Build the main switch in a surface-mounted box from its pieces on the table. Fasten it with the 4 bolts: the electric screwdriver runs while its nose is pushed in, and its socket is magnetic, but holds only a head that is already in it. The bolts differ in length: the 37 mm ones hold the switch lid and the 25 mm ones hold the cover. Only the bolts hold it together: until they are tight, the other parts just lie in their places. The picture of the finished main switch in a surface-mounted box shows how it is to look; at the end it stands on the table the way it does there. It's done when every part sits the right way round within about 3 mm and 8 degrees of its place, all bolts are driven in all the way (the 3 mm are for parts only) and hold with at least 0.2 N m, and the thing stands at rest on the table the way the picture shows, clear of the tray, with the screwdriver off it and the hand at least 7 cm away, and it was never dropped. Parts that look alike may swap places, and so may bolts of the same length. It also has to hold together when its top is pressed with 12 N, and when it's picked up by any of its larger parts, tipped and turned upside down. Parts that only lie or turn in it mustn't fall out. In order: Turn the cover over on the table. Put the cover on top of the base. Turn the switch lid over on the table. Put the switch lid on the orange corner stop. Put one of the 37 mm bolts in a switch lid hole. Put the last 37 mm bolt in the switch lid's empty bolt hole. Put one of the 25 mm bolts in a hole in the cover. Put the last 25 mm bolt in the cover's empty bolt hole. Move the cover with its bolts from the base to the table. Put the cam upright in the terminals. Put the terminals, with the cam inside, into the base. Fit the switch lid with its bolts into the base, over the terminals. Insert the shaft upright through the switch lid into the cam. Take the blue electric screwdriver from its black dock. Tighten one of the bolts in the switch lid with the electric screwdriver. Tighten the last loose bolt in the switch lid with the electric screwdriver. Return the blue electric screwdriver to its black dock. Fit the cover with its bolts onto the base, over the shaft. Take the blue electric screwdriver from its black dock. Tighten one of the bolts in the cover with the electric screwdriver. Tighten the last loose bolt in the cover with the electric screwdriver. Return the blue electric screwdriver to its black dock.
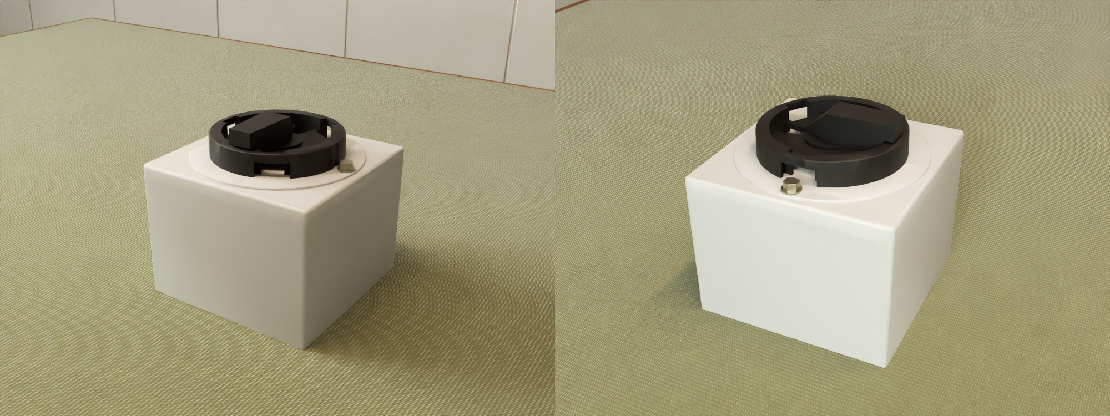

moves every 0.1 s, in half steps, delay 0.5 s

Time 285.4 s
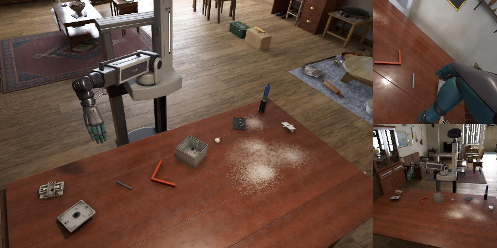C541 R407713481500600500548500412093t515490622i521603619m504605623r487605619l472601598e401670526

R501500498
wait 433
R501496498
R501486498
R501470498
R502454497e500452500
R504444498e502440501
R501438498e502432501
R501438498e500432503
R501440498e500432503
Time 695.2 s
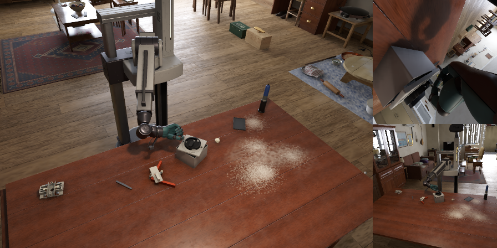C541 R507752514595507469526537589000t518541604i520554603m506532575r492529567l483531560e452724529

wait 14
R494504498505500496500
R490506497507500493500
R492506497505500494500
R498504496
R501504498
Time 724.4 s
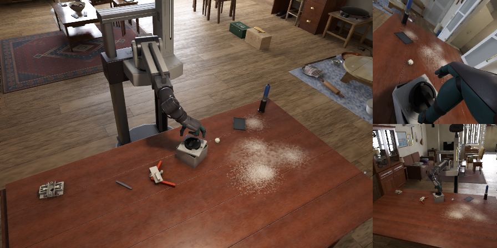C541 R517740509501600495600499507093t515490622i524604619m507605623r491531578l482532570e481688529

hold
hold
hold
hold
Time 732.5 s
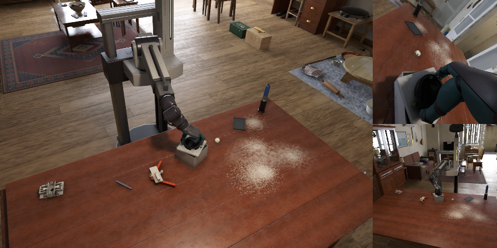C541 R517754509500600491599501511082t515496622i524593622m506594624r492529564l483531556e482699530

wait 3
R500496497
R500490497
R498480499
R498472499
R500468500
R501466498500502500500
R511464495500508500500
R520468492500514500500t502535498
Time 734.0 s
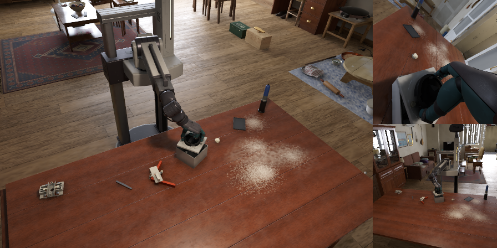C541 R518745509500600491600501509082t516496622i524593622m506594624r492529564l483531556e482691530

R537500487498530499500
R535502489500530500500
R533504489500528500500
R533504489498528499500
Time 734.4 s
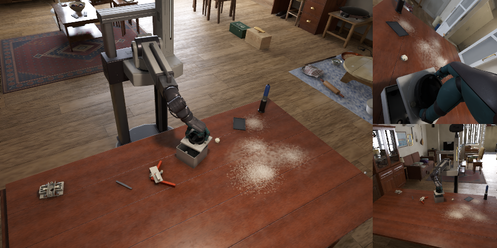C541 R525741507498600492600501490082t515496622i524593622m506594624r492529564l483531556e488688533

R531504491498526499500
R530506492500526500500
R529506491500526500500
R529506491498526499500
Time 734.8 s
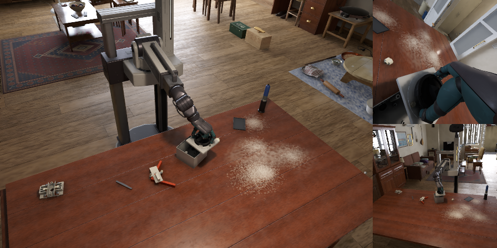C541 R533742504496600492594501467082t515496622i524593622m506594624r492529564l483531556e496689535

R527508493498526499500
R528508496500526500500
R526508494500524500500
R526510494500524500500
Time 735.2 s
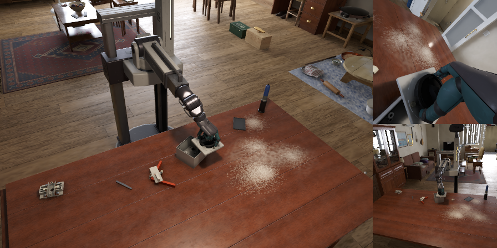C541 R540743502495600493586501449082t515496622i524593622m506594624r492529564l483531556e503690538

R525510496500526500500
R526510499500526500500
R524512500500526500500
R526514499500526500500
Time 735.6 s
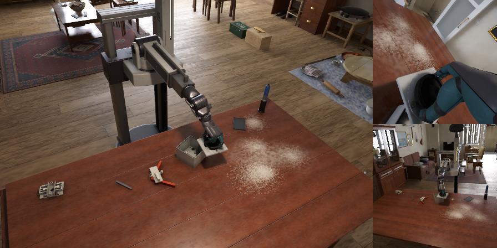C541 R545745501494600494575501434082t515496622i524593622m506594624r492529564l483531556e510692540

R524514498500526500500t502536498
R523516499500526500500m501489500
R523516502500526500500
R525516503500528500500
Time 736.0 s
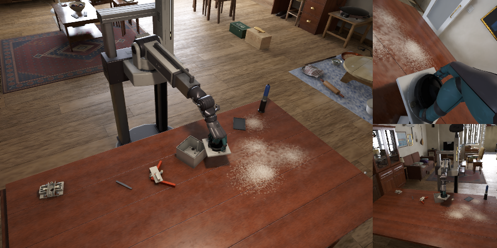C541 R551748501493600496561501421082t515496622i524593622m506594624r492529564l483531556e518694542

R525518503499528502500
R524520505499528502500
R524520508500528500500i497479501
R524522508500530500500
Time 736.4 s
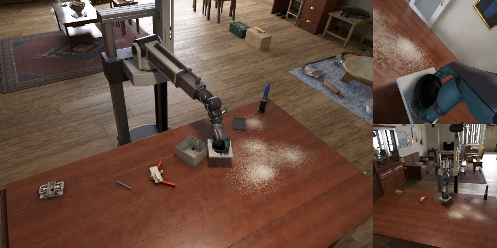C541 R556751502492600497547501412082t515496622i525593622m507594624r492529564l483531556e526697544

R524524508500530500500
R525528510500532500500
R525534513500532500500
R523536512500530500500
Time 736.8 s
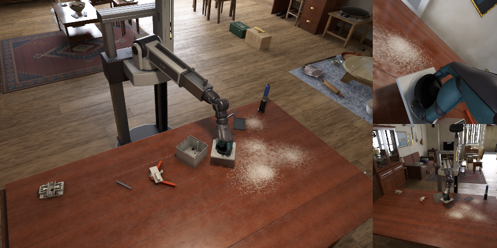C541 R561756503492600498527501404082t515496622i525593622m507594624r492529564l483531556e536701547

R520530510500524500500
R514524508500520500500
R508514506500512500500
hold
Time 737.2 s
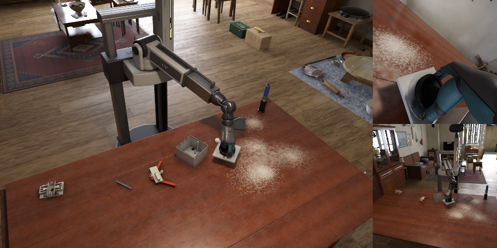C541 R566762506492600500505501400082t515496622i524593622m507594624r492529564l483531556e547706549

hold
R500498497
hold
hold
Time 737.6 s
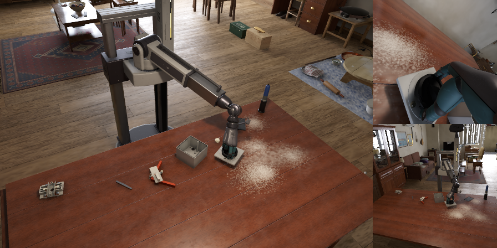C541 R570767508492600501490500401082t515496622i524593622m507594624r492529564l483531556e554711550

Rt503536498
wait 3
R498502499502500501500
R498512496502500504500
R498520496503500507500
R498524496
R498522496502502504500m500489500
R498518496
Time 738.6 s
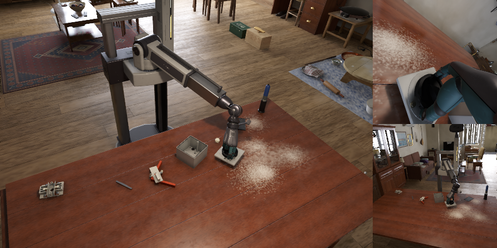C541 R570767508492600501490500401082t515496622i524593622m507594624r492529564l483531556e554711550

R500510497
R498504499
hold
hold
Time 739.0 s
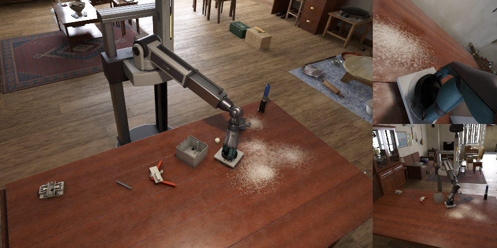C541 R570772507488599502490501401082t515496622i524593622m507594624r492529564l483531556e556715549

Ri498480501
hold
hold
R498500499t502537498
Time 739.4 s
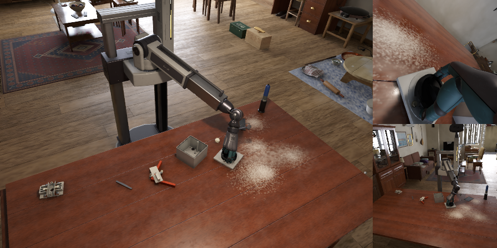C541 R569774507487599503489502401082t515496622i524593622m507594624r492529564l483531556e556717548

R498502499
R500504497
R501504498t502536498
R500504500
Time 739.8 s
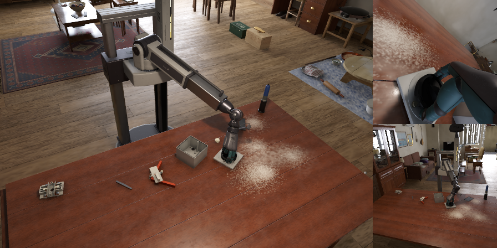C541 R569774507487599503489502401082t515496622i524593622m507594624r492529564l483531556e556717548

R498506499
R498498499t502536498m500488499
hold
hold
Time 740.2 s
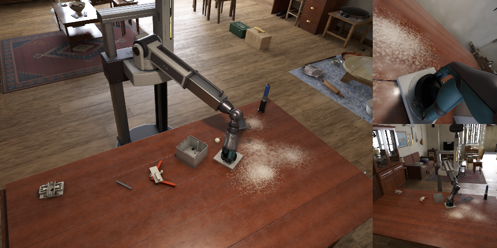C541 R569775507487599503489502401082t515497622i524594622m507594624r492529564l483531556e556717548

hold
hold
hold
Rt501536498
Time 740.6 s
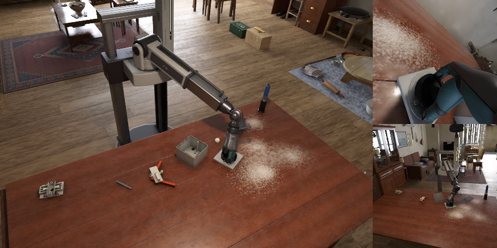C541 R570775507487599503489501401082t515497622i524594622m506594624r492529564l483531556e556717548

R500500497t501525500i499486501m500492500r500500499
Rt500507501i500496501m500498500
R498500499t501500500i500501500m500501500r499500500l499500500
Rt500499500r499500500l500500499
Ri499500500m500501500r500500499l501500500
Rt500499500i499500500m500501500r501500500l501500500
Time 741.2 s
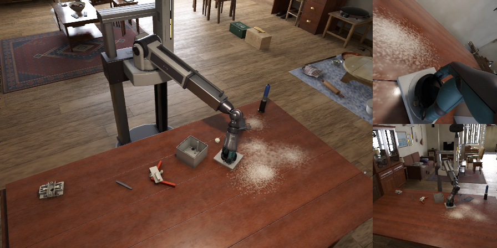C541 R569775507487599503489501401082t515497622i524594622m506594624r492529564l483531556e556717548

Rt500497500i500503499m500503500
Rt500496500i500506498m500507500r500500503l500500505
Ri500508498m500508500r499501506l500499507
Rl500499509
Ri500503499m500503499r500499506l500500505
Rr500500505l500501504
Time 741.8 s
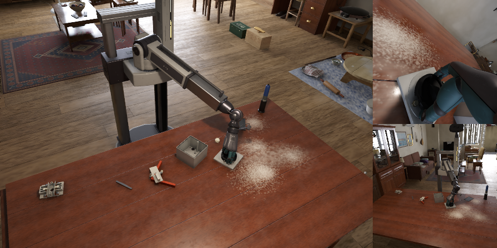C541 R569775507487599503489501401088t516494622i524597621m506597623r492529564l483531556e556717548

Ri500499501r500500505
Rr500501503l500501502
Rr499502503l500501505
Rl500501505
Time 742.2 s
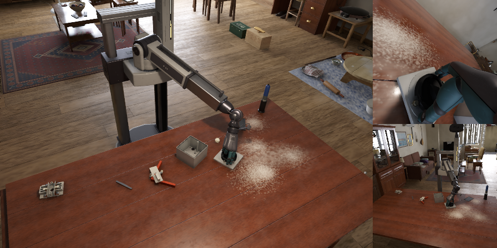C541 R569775507487599503489502401093t515490622i524605619m506605623r492530571l482530564e556717548

hold
hold
hold
hold
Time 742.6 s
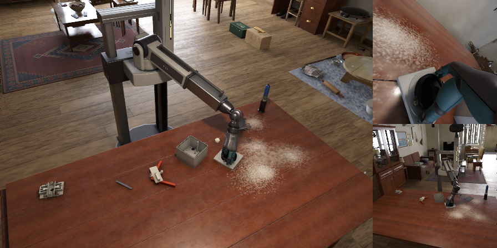C541 R569775507487599503489502401093t515490622i524604619m506605623r492530576l482532567e556717548

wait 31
R500496497
R498488499
R498474499
R498456499
R498438499
R498426499
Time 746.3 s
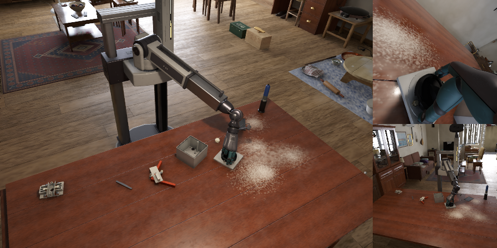C541 R570775507487599503489502401093t515490622i524603619m506605623r491531578l482532570e556717548

R500420497
R500422497
R498432499
R498452499
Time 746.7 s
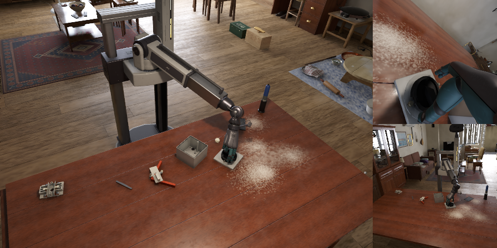C541 R569764507487599503489502401093t515490622i524603619m506605623r491531578l482532570e556710549

R500472497
R500486497
hold
hold
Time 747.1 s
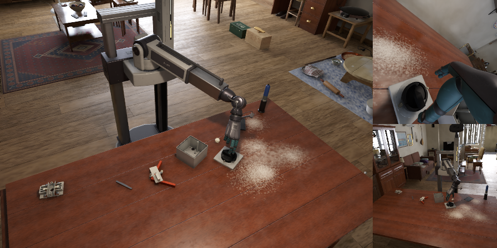C541 R569748507488599503489502401093t515490622i524603619m506605623r491531578l482532570e555696549

hold
hold
B500499500
B497493500
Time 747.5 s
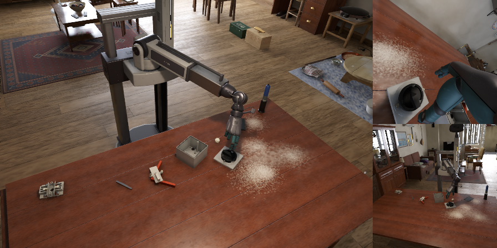C541 R570746507487599503489502401093t515490622i524603619m506605623r491531578l482532570e556693549

R497500498 B491483500
B485471500
B480461500
B477454500
B475450500
B475449500
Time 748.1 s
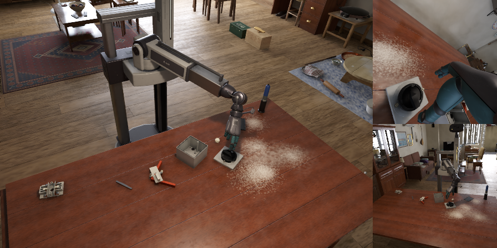C541 R564746507487599503489502401093t515490622i524603619m506605623r491531578l482532570e552693549

B475451500
B477456500
B481463500
B486472500
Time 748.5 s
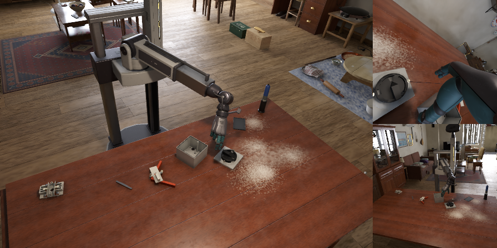C541 R545746506487599503489502401093t515490622i524603619m506605623r491531578l482532570e531693548

B493485500
hold
hold
hold
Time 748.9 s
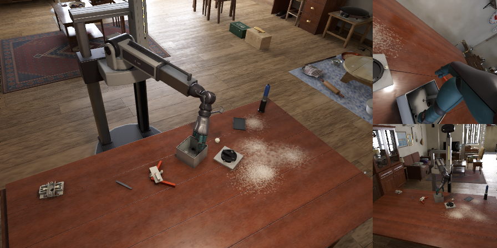C541 R524746506487599503489502401093t515490622i524603619m506605623r491531578l482532570e510693547

hold
hold
hold
hold
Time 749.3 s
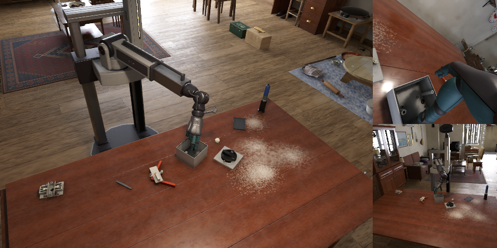C541 R520746505487599503489502401093t515490622i524603619m506605623r491531578l482532570e506693547

hold
hold
hold
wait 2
Ri498500500m499488501
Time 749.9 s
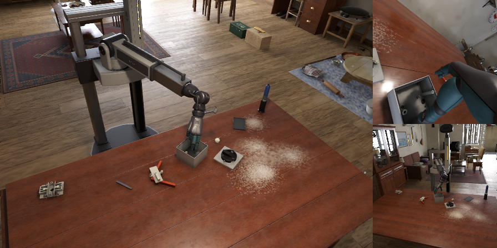C541 R520746505487599503489502401093t515490622i524603619m506605623r491531578l482532570e506693547

Ri495500500m498465496
Ri493500500m499442478
Ri494500500m500448469
Rm501468472
Rm501486483
Rm501495492
Rm501497495
hold
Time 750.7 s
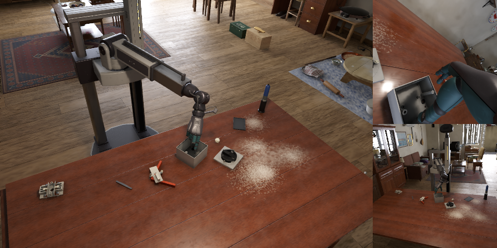C541 R520746505487599503489502401072t515490622i517603619m505551606r491531578l482532570e506693547

Rm500499498
hold
Rt500501500i500499501
R504500505501500496500t500503501i500498501
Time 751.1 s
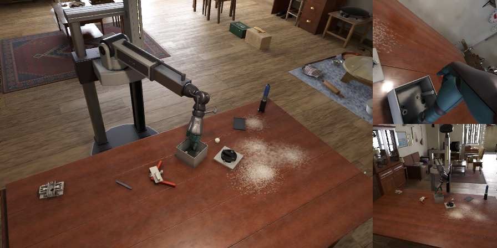C541 R520746505487599503489502401065t515490622i516603619m506538589r491531578l482532570e506693547

R512502514499502492500t500510502i500491503m500499498r500499497l500500499
R520504520498502486500t500521502i500482504m500498496r501499496l501499497
R526506526497502483500t500525501i500477504m500498496l502499496
R528508530498504482500t501530497i501473501m500498496r500499496l502499496
R528510530497504480500t501525494i501475499m500498496r500499496l502500496
R529514531496504478500t499488498i499511499m500501503r499501503l499502505
